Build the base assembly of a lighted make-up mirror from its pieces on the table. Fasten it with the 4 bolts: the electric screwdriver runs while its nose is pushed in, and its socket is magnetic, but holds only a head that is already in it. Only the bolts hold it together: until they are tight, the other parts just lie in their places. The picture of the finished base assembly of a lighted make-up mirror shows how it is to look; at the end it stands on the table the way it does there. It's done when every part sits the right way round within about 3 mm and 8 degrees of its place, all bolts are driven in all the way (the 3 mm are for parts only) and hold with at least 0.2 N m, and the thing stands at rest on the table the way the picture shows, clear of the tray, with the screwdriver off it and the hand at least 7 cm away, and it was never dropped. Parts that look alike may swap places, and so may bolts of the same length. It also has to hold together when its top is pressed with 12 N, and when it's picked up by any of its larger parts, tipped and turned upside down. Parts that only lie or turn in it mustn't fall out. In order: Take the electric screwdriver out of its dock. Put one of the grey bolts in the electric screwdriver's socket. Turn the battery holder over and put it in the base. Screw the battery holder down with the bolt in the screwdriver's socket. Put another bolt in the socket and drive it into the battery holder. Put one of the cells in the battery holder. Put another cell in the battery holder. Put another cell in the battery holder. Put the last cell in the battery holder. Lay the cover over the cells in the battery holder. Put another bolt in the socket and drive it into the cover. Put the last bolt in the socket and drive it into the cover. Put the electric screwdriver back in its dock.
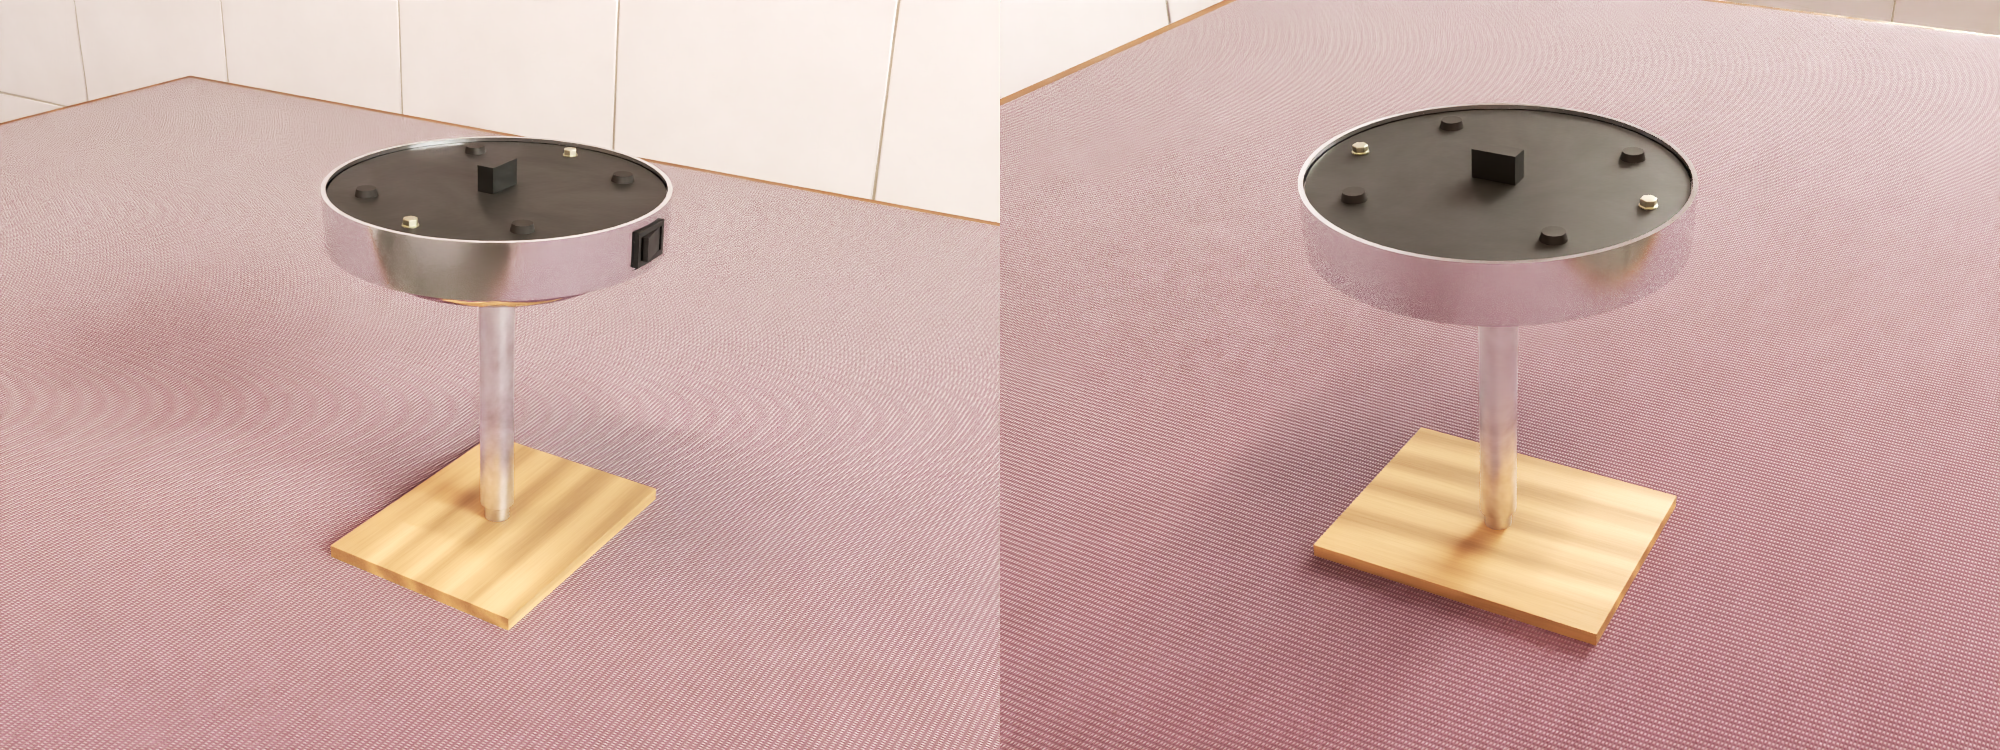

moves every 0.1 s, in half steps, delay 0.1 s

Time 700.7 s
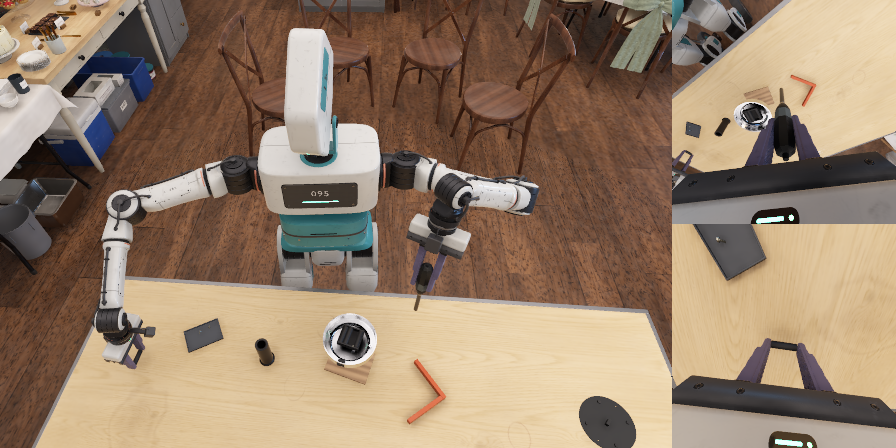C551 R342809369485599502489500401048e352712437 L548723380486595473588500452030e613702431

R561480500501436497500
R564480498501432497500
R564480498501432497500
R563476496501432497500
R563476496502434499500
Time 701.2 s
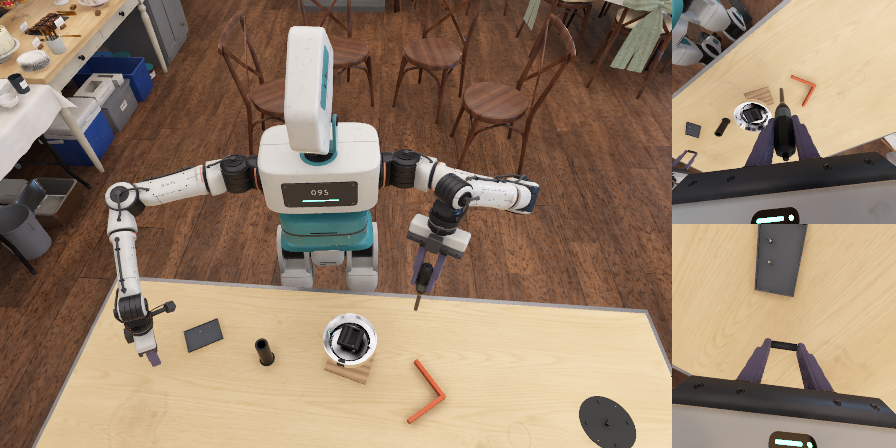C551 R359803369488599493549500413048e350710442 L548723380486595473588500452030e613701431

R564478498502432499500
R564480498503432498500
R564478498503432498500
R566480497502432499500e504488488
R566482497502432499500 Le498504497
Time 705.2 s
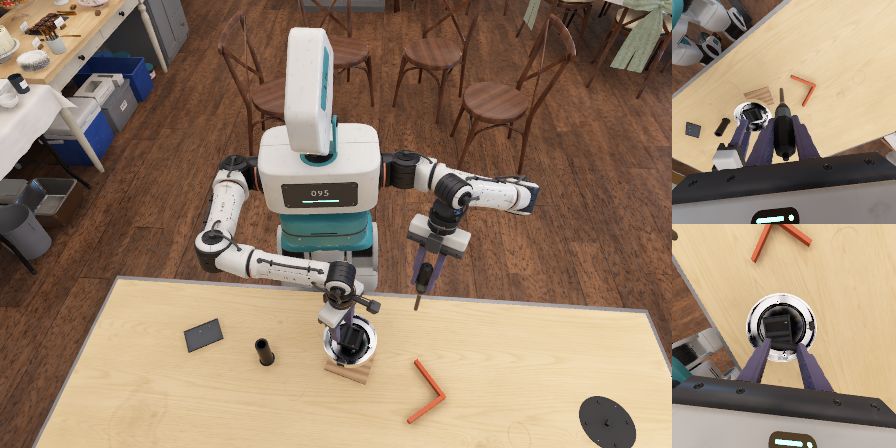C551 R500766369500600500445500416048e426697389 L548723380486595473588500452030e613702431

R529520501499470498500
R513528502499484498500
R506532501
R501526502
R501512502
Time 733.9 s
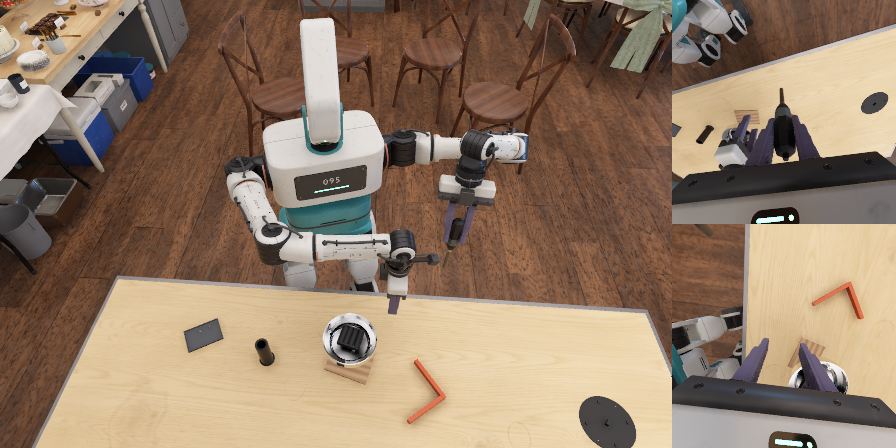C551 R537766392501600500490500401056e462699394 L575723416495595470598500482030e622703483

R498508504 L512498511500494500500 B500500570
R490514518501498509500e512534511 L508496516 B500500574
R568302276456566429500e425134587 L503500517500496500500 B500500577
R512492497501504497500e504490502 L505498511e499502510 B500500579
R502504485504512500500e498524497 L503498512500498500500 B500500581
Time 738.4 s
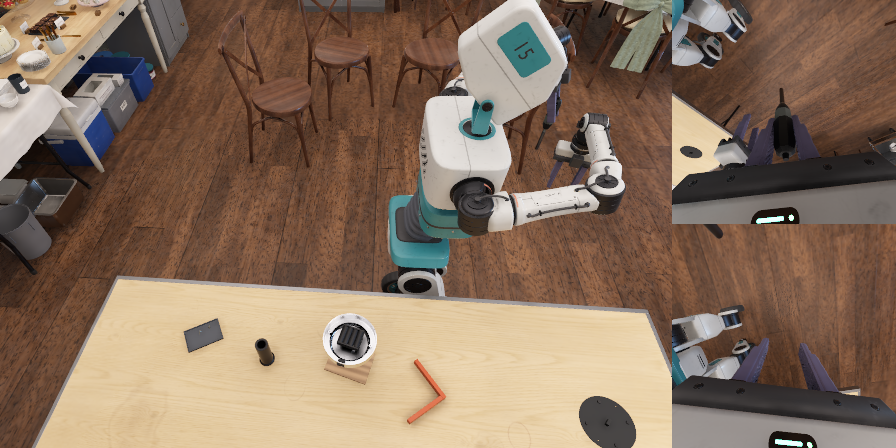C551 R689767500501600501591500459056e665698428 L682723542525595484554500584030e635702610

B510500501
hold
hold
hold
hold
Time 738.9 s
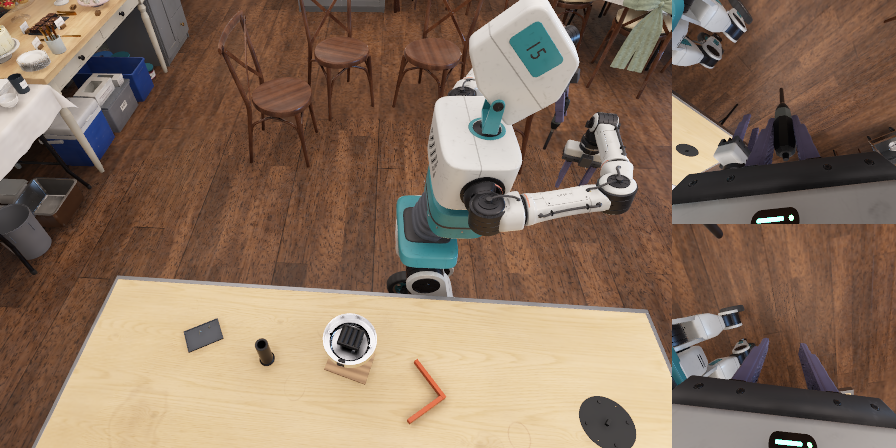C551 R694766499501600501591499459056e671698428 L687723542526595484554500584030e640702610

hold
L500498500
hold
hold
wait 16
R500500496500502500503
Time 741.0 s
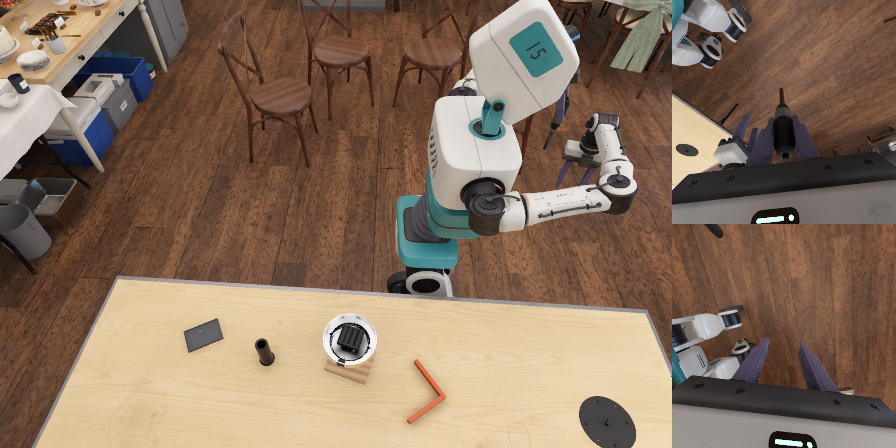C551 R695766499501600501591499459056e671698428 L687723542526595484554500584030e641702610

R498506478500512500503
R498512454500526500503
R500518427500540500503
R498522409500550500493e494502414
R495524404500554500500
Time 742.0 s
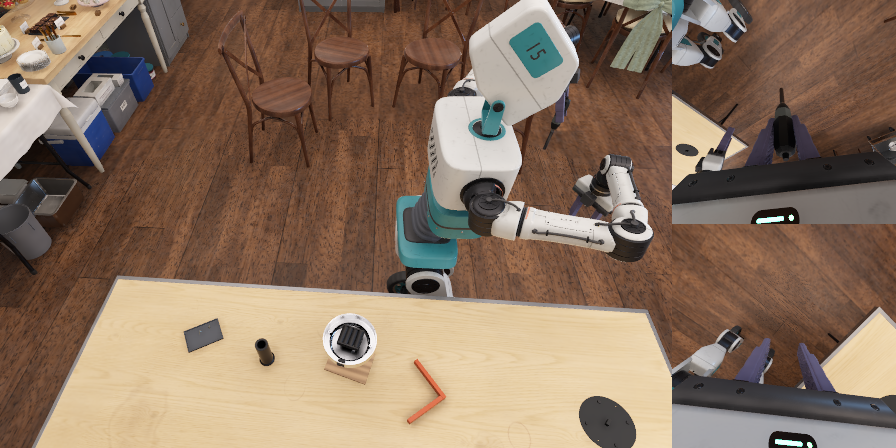C551 R693776460502600500538500407051e665700394 L687723542526595484554500584030e641702610

R494522403500554500507e455506424
R491522406498556501500
R492520408498556501500
R491522406498554501500
R491520406498554501500
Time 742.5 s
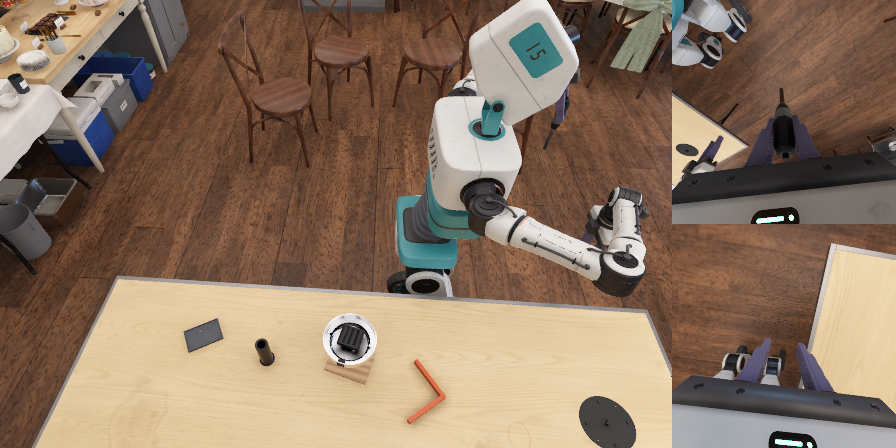C551 R690782434502600500486500401048e652702373 L687723542526595484554500584030e641702610

R491516406500554500496e442504449
R491514406500554500500
R492516404498554501495
R491522402498556501505
R493526401498556501500
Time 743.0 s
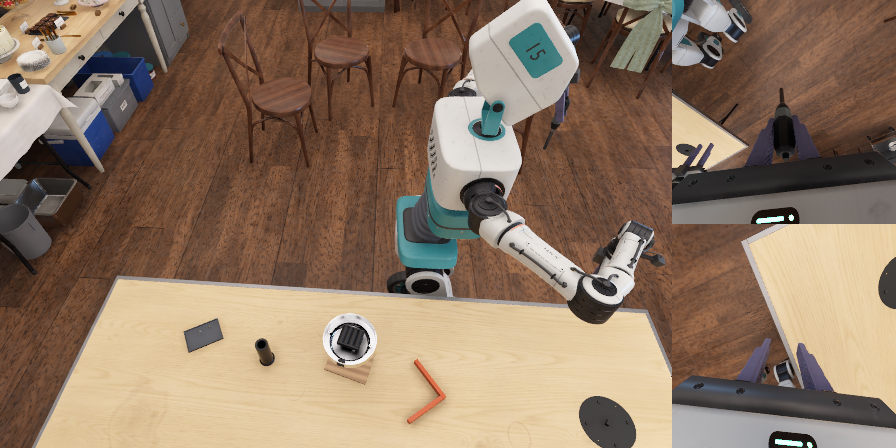C551 R687787407501600499438500421048e635705358 L687723542526595484554500584030e641702610

R494524403500554500500
R493522405500554500500e450504477
R493522405497554499500
R496522406497554499496
R496522406500554500500
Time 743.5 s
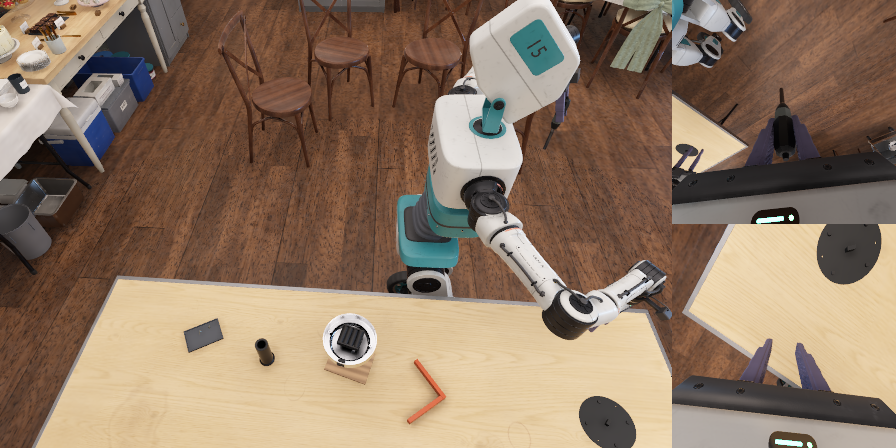C551 R684793381500600499407500463039e620708351 L687723542526595484553499584030e640701610

R495522404500556500500
R496524403500556500500
R499524404497554499500
R497524405497554499500
R495524404500554500496
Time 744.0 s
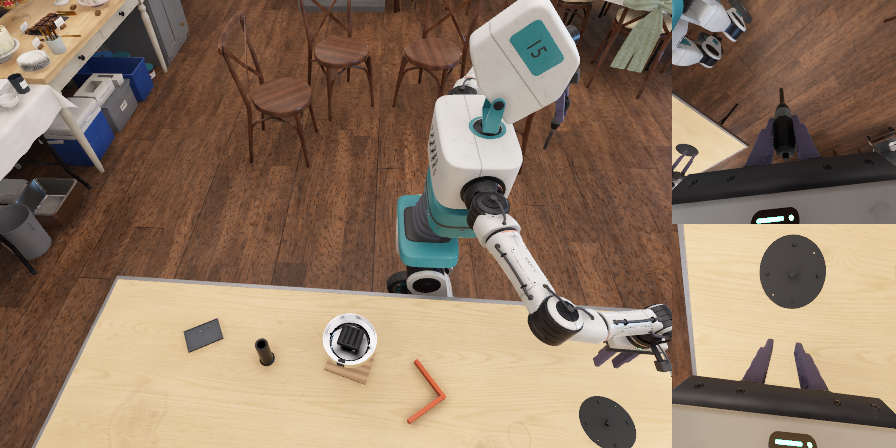C551 R683800355499600499401499515039e613711349 L687723542526595484554500584030e640701611

R494524403500554500500
R497522405497554499495
R498520414497548499505
R496518425499540498500e519502504
R497514446499530498500 Le503504498
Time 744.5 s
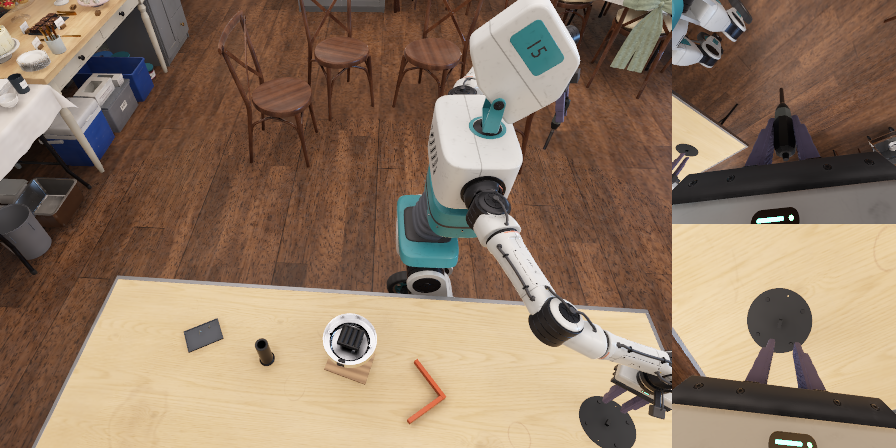C551 R682806331499600500420499560034e614713349 L687723542526595484553500584030e640701610

R497508464498520501500e512502504
R499504484
hold
hold
R500500500499500498500
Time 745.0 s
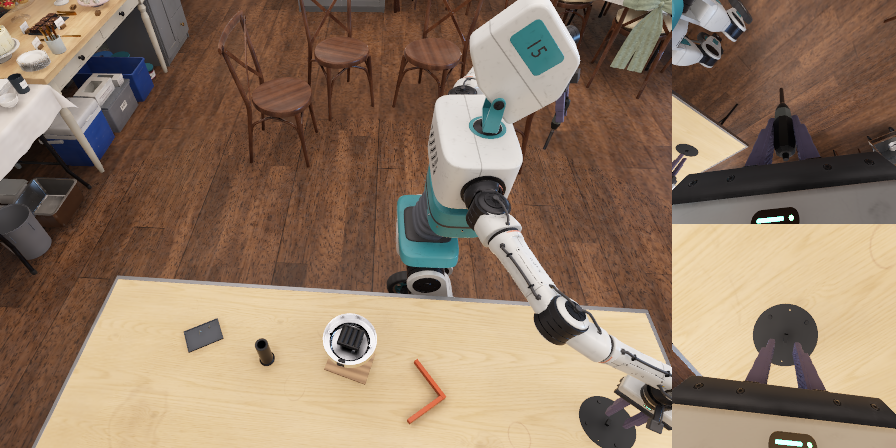C551 R681807324498600500428499570034e618713350 L687723542526595484553500584030e640701610

hold
hold
hold
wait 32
R497506499500500500493
R496522500
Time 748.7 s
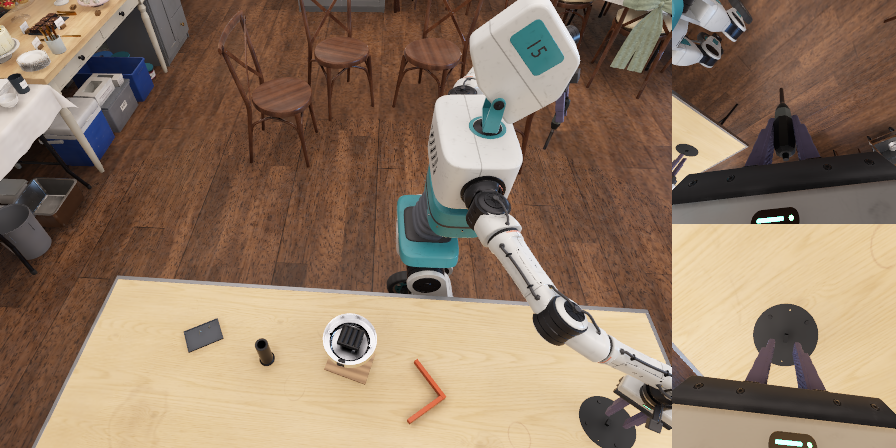C551 R681808324499600499428500570034e617713350 L687723542526595484554500584030e640701610

R494534499500500500488
R496536500
R497532499500500500486
R497526499
R498520501
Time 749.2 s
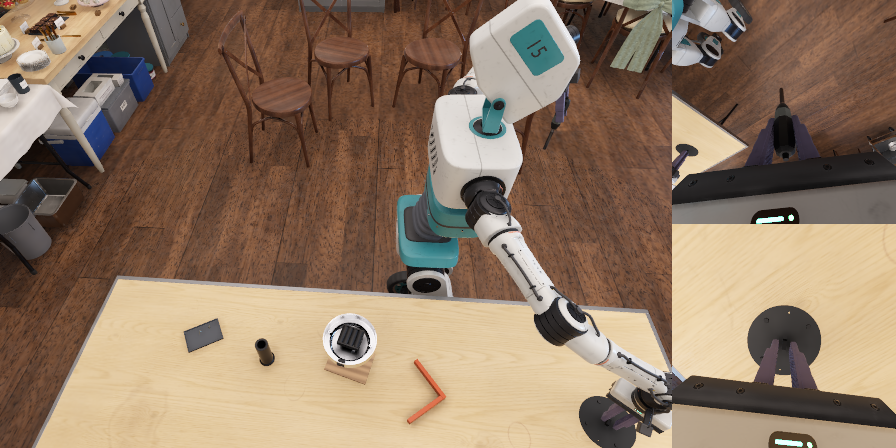C551 R680816324499600499428500570020e619716351 L687723542526595484554500584030e640701610

R500514500
R499510498
R499506498
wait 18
R500502500500500500497
hold
R500502500500500500497
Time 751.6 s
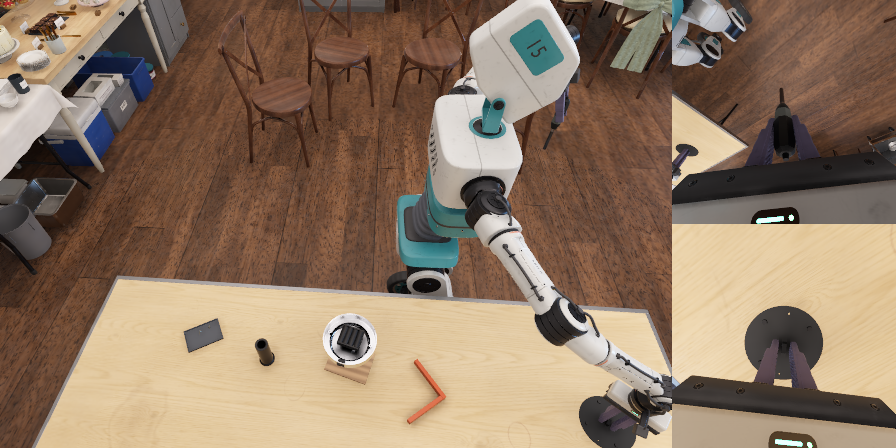C551 R680819324499600499428500570020e620717351 L687723542526595484554500584030e640701610

R500502500500500500497
R500502500500500500497
R500502500500500500497
R500502500500500500497
hold
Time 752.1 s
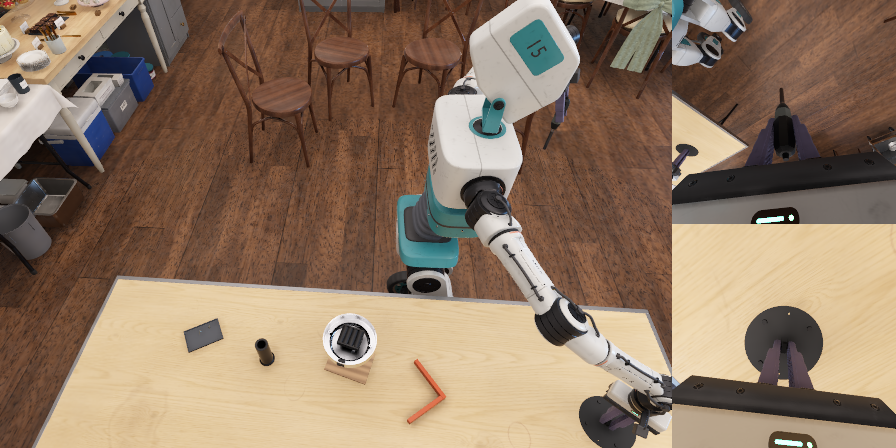C551 R680819324499600499429500570013e620717351 L687723542526595484554500584030e640701610

R500502500500500500497
hold
R500502500500500500497
hold
hold
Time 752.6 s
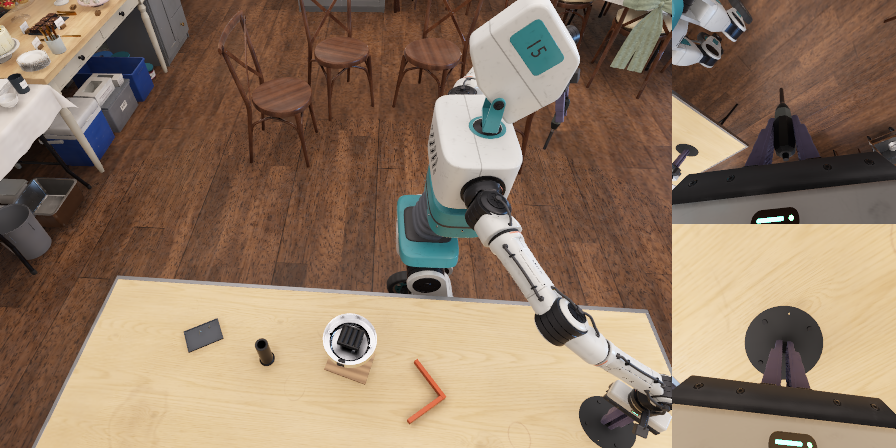C551 R680819324499600499429500570007e620717351 L687723542526595484554500584030e640701610

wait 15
R500500500
R500484500
R499464498
R499456498
R501464502
R501482502
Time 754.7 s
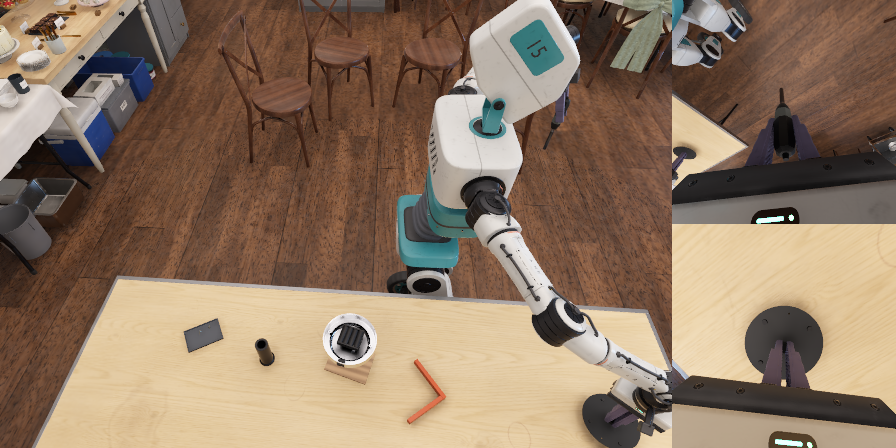C551 R680812324499600499429500570007e617715350 L687723542526595484553500584030e640701610

R500494500
hold
hold
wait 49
R502498503
R506492525500498500500
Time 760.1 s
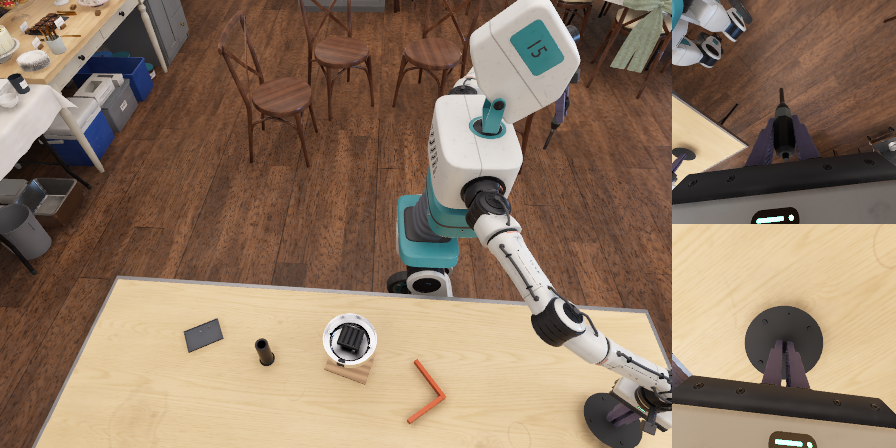C551 R680811324499600499429500570007e616715350 L687723542526595484554500584030e640701610

R511484548500496500500
R513478570500494500500
R514476588500494500500e494486499
R518476593500492500500 Le500500500
R519474592501492502500e514490503
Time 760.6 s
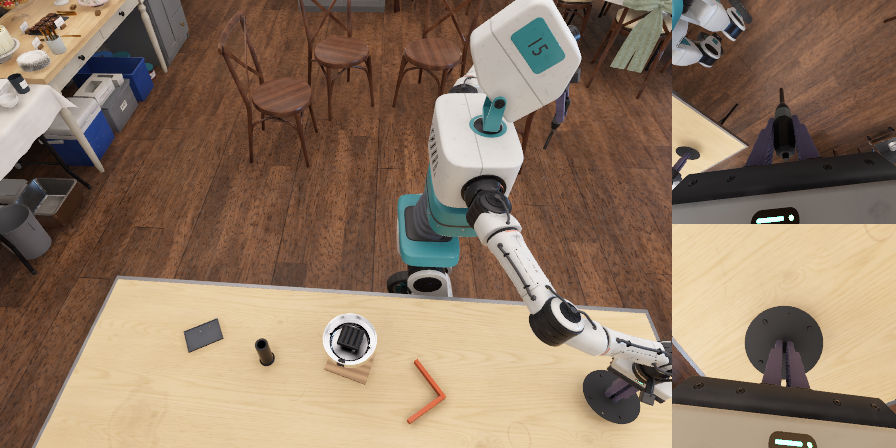C551 R684806341499600499425500567007e614713349 L687723542526595484553500585030e640700611

R521472591501492502500 Le503506498
R524470591502492499500e523486507
R518476593501492502500 Le502504499
R522470592502492499500e533486512
R522470592500492500500 Le502506499
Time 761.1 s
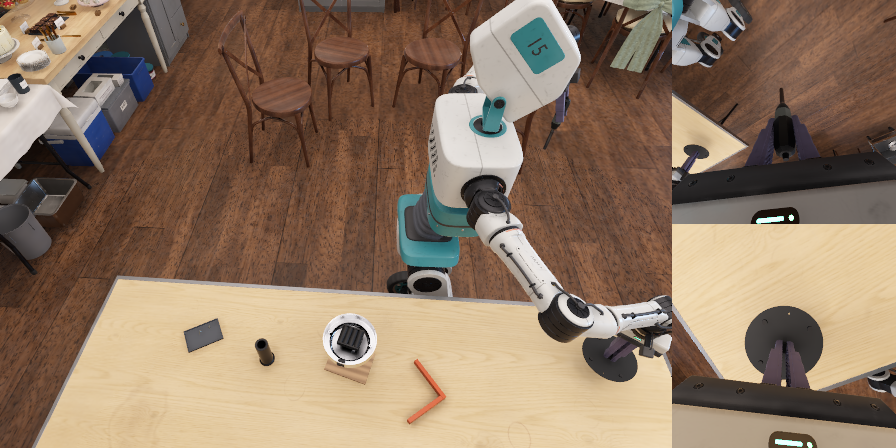C551 R689799366498600498421500561007e619711351 L687724542526595484554500584030e640700611

R523466594502492499500e544484517
R520472593501492502500 Le503506498
R526468595502492499500e552482527
R520474593501492502500 Le502506499
R522468592502492499500e553484533
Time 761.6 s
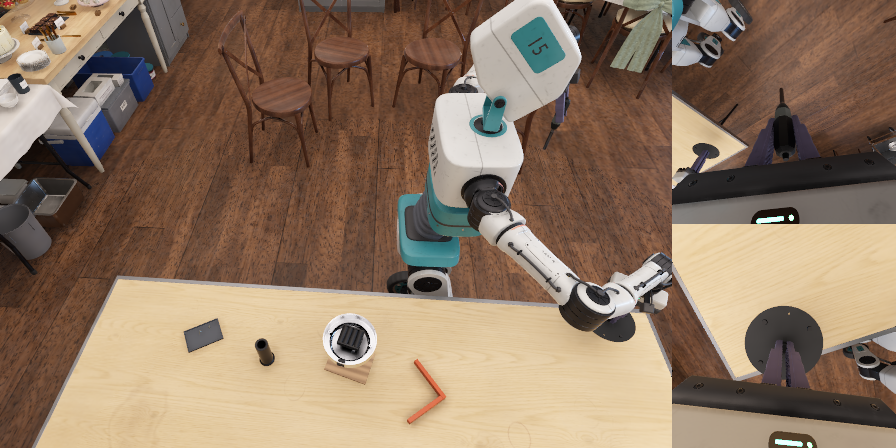C551 R696791392499600499416500555007e631708356 L687723542526595484553500585030e640700611

R518472590500492500500 Le503506498
R522468592502492499500e554480542
R520474593501492502500
R522470592500492500500
R520472593502492499500
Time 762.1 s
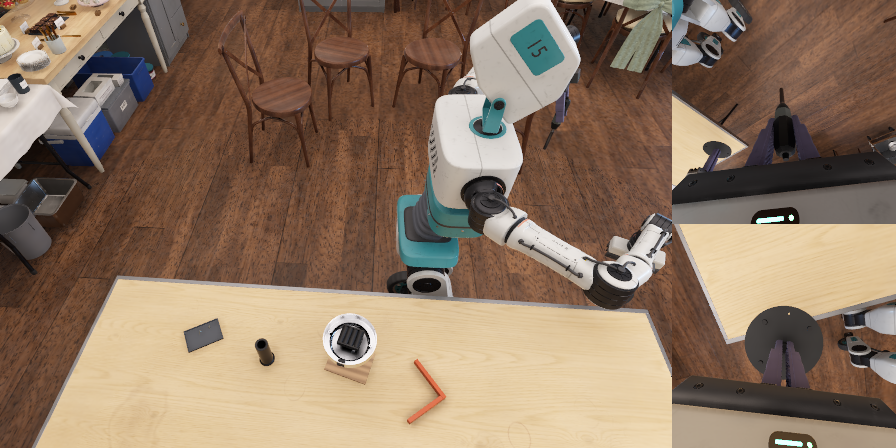C551 R702783417499600499412499548007e646705367 L687723542526595484554500584030e640701610

R520472593502492499500e548484558
R520472593500492500500
R520472596500492500500
R521472598502492499500
R517472595502492499500
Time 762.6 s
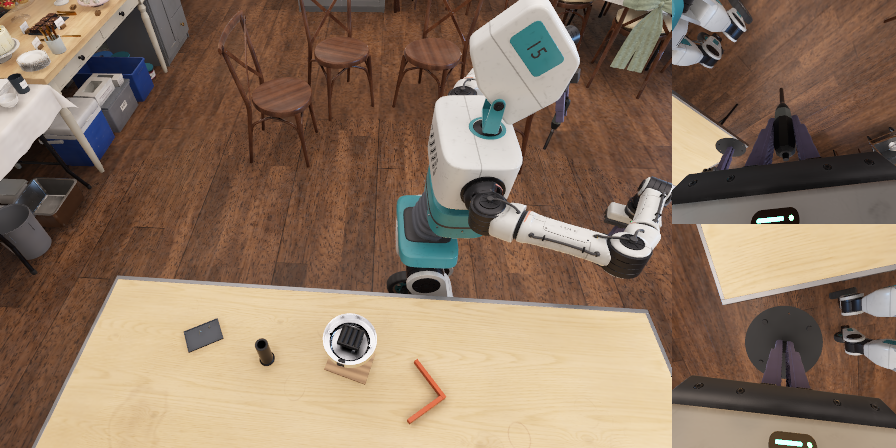C551 R708776443499600499409499541007e660701384 L687723542526595484553500584030e641702610

R519468594501494497500e532482579
R520466593501494497500
R520468593502492499500
R521474591500492500500
R518478583499492498500
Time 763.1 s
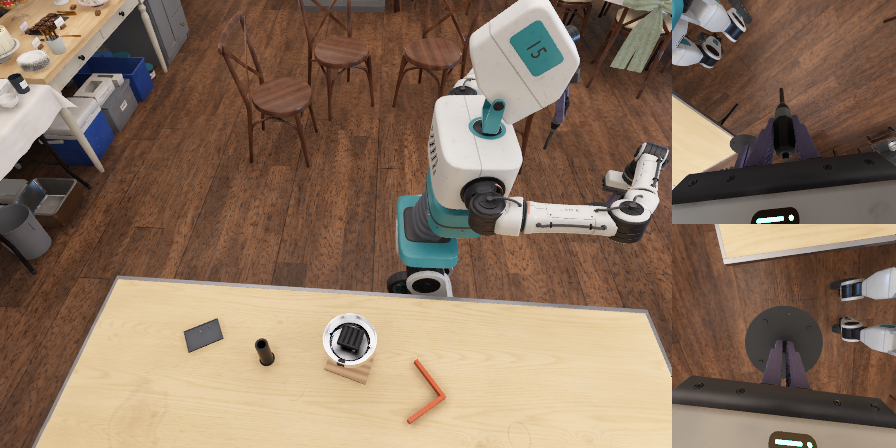C551 R713768469499600499406499535007e669698406 L687723542526595484553499585030e641702610

R515478573501494497500e506488574
R511482552502496499500
R509490534
R505496516502498499500
R503498505
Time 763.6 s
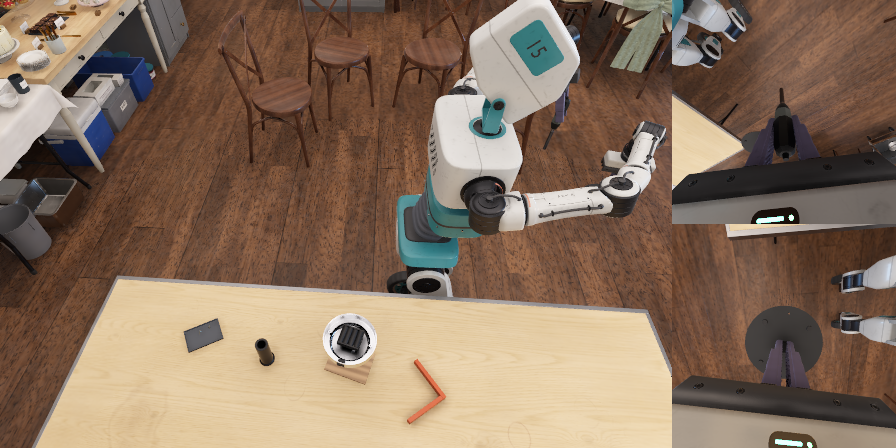C551 R717764484499600499405499531007e671697425 L687723542526595484553500584030e641702610

hold
hold
hold
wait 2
R499498498 B496500497
R499498491500502500500 L503498493500502500500 B486500490
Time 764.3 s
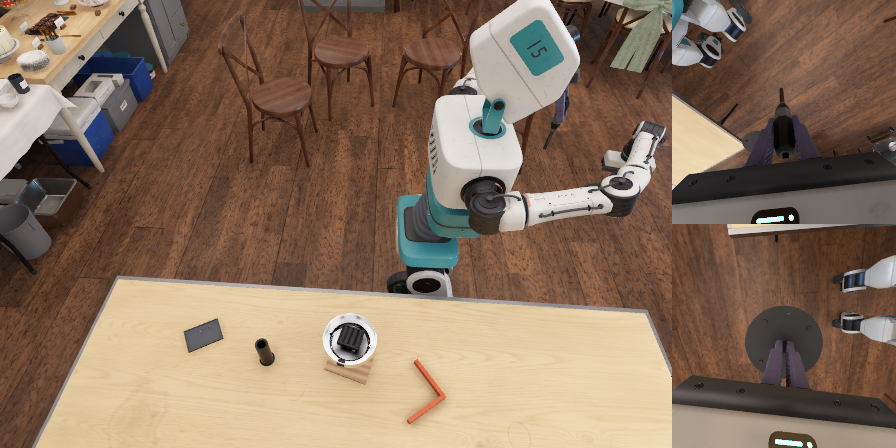C551 R717764484500600500405500530007e671697425 L687723542526595484554500584030e641702610

R497496480500504500500 L505496485500504500500 B474500482
R495496470499506498500 L504496476502506499500 B462501474
R495496465499508498500 L506496472501506497500 B453502467
R494496468500506500500 L507496474499506498500 B445502461
R495496473500506500500 L507496477500506500500 B440502457
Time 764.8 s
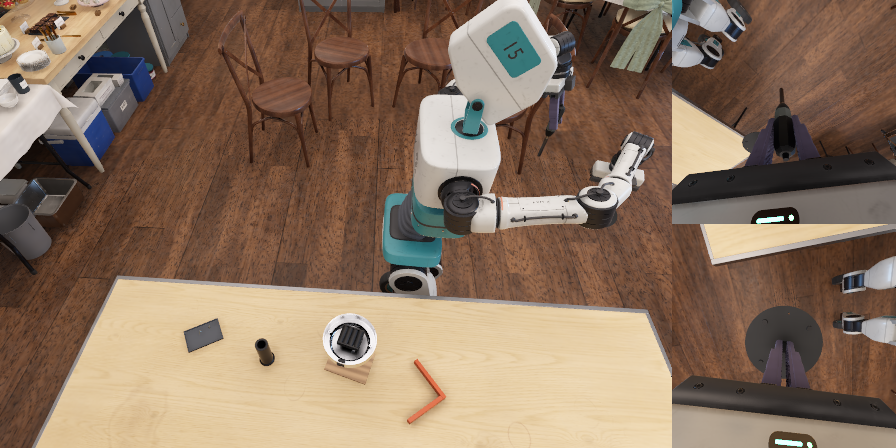C551 R700764470500600499409500542007e650697415 L678723530524595482563499578030e638701604

R492498476 L503498479500504500500 B437502455
R495498484500502500500 L502498487499502498500 B436503455
B438503456
R500498504 L499498503 B443503459
R504500510 L500498507 B450502464
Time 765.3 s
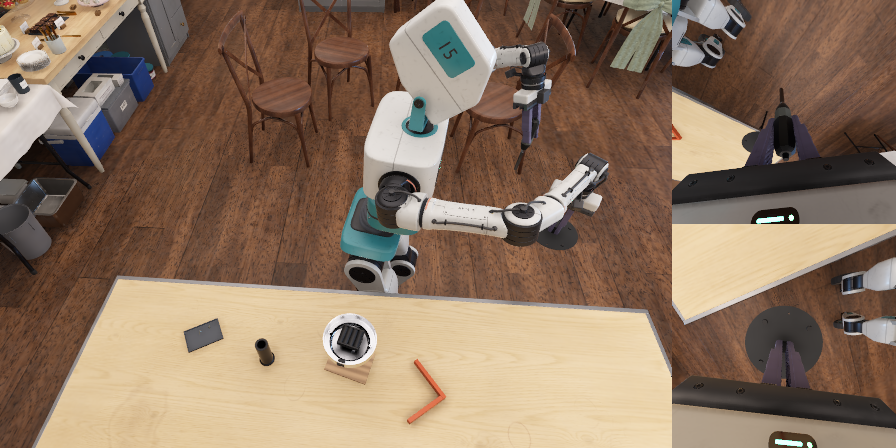C551 R660764450500600500419500559007e601697404 L650723514520595477577499563030e626701594

R507500515498498501500 L500500514500498500500 B459501470
R510500520498496501500 L499500522500496500500 B469500477
R511500526500494500500e510494527 L500500526501494502500 B481500486
R515500531500492500500 L501500528499492503500e483498525 B492500494
R515500528500494500500 L502498527498494501500 B499500495
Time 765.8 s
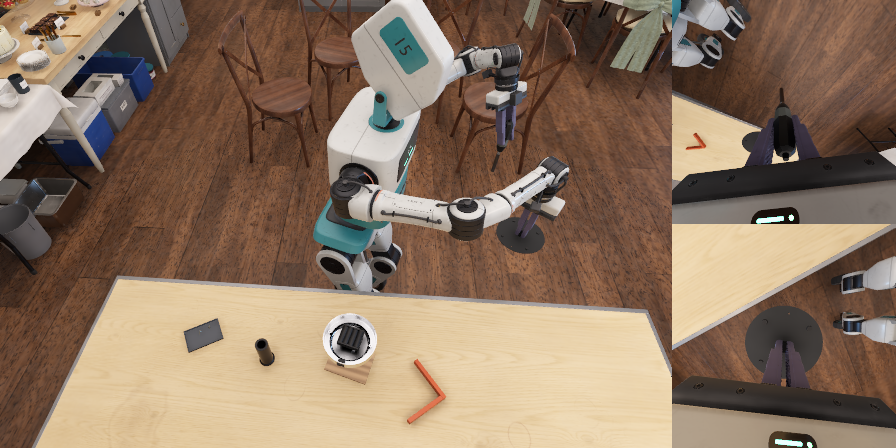C551 R637764449499600499424500565007e574697410 L632723514518595476582499557030e615702595

R508500516 L501500516500498500500 B501500489
R498500497 L500500496 B501500481
R491496478500504500500 L501496478502504499500 B500500472
R488498470500506500500 L501496471500506500500 B499500464
R485498469500506500500 L501498471500506500500 B499500457
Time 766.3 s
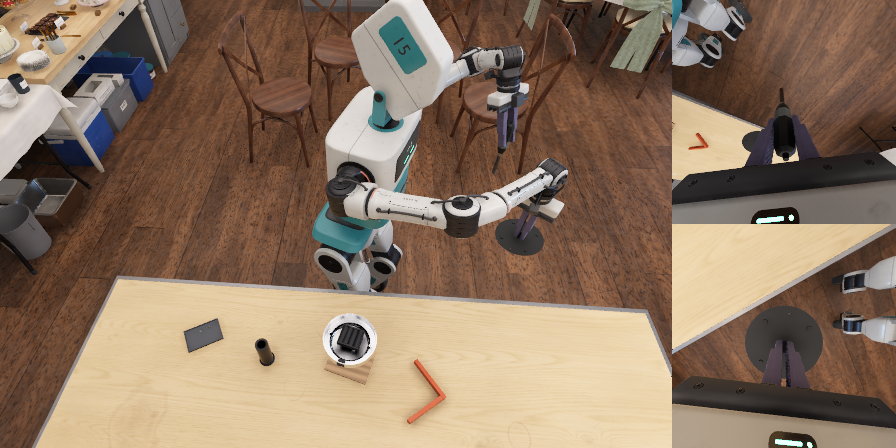C551 R636764444499600499427500568007e570696409 L633723509517595475584500554030e619701591

R483498473502508499500 L499498472500506500500 B500500451
R484498475501508502500 L498498473500508500500 B500500444
R485498476501506502500 L497498476 B500500438
R483498480500504500500 L495498477499506498500 B500500433
R482498483500504500500 L495498480499506498500 B500500429
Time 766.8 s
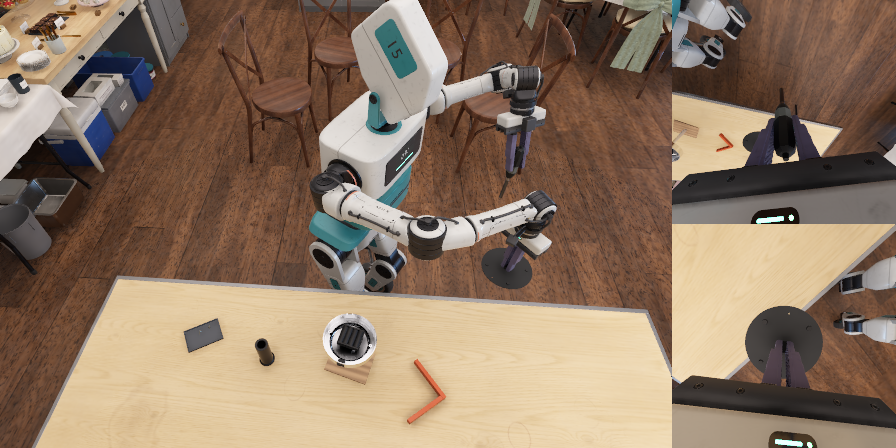C551 R617764415499600500447500585007e546696394 L631723478509595472595500531030e637700562

R484498486500504500500 L494498483500504500500 B500500425
R485498488500504500500 L494498487500504500500 B500500422
R488498491500504500500 L494498490 B500500420
R490498495 L495498492 B500500419
R493498497 L496496493499502498500 B500500418
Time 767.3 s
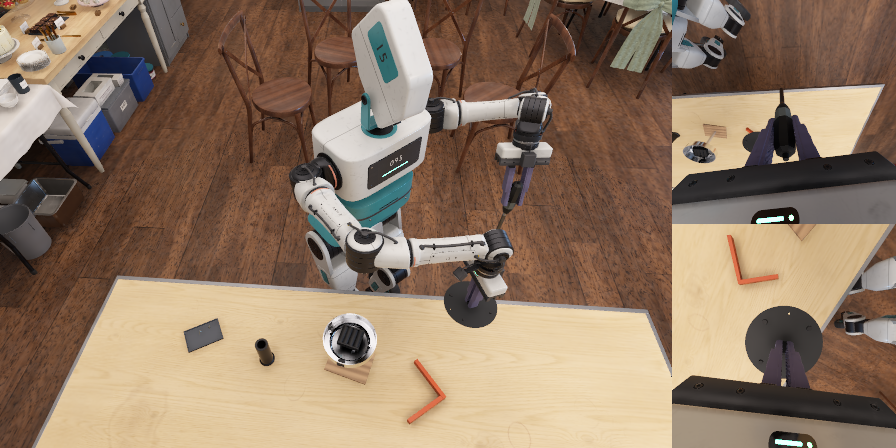C551 R583764387499600500477500597007e509696387 L618723442500595470600500498030e649700520

R496498498498502501500 B500500418
L498498501 B500500420
R501498502500500500500 L500498504 B500500422
R507498503500498500500 L504498507500498500500 B500500425
R509498504 L507498507 B500500428
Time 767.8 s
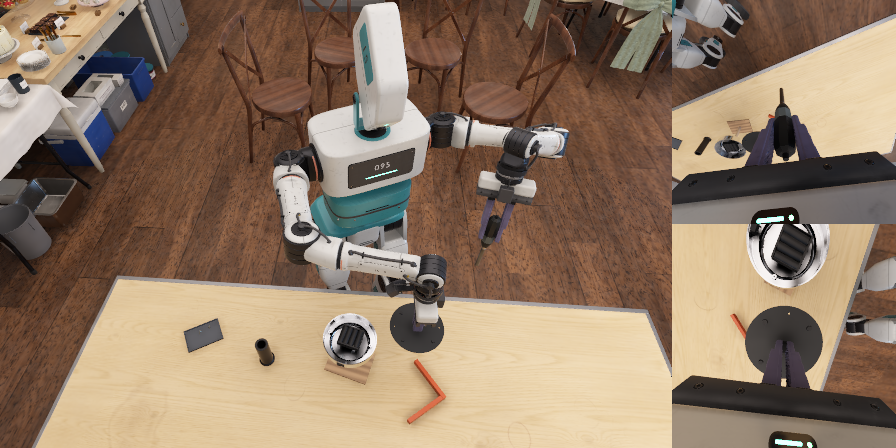C551 R545764372499600500509500600007e473696394 L594723413491595471594499466030e648700478

R514498503501498502500 L510498508500498500500 B500500433
R515498502500496500500 L511498510500496500500 B500500438
R518498503500494500500 L514498510500494500500 B500500444
R521498503 L516498511 B500500450
R525500503500496500500 L519498512500496500500 B500500456
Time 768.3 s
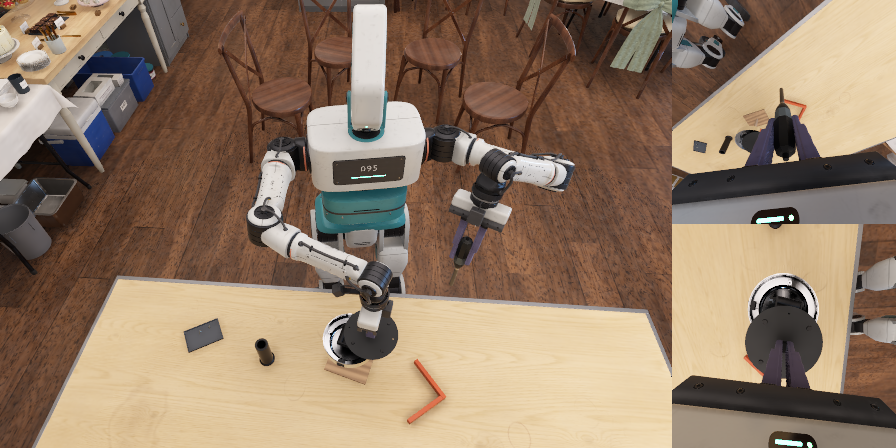C551 R515764368499600501530500595007e452696408 L573723398485595474585499447030e640700448

R528500499498494501500 L522498512501494502500 B500500464
R529498498498492501500 L522498512501492502500 B500500472
R532498499500492500500 L525498513500492500500 B500500480
R532498499500494500500 L527498514500494500500 B500500487
R532498499500494500500 L527498514500494500500
